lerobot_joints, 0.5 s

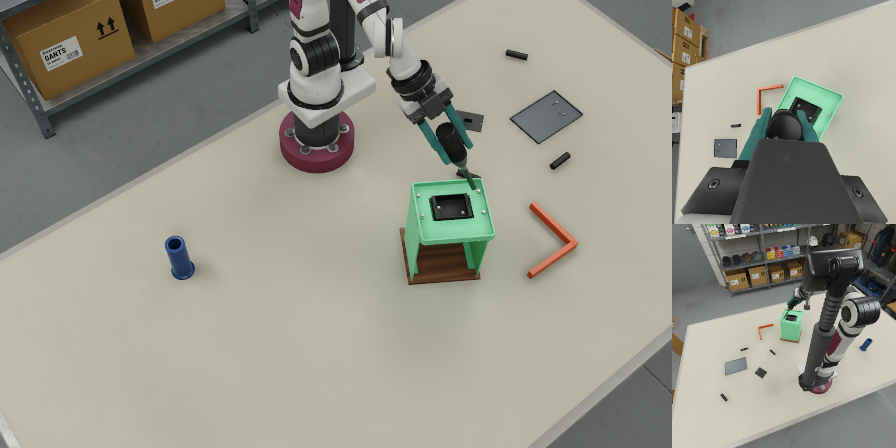R joints 7 -12 122 15 49 -22, 370 32 1087, 54 25 -81, -13 -92 -37, 35. Camera 899 -643 2135, -43 33 -84, 61 79 0
{"j1.pos": 6.8, "j2.pos": -12.0, "j3.pos": 121.8, "j4.pos": 15.2, "j5.pos": 48.6, "j6.pos": -21.9, "grip.pos": 44}

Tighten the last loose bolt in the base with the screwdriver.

{"j1.pos": 4.4, "j2.pos": -1.6, "j3.pos": 100.1, "j4.pos": -20.0, "j5.pos": 71.4, "j6.pos": -14.3, "grip.pos": 0}
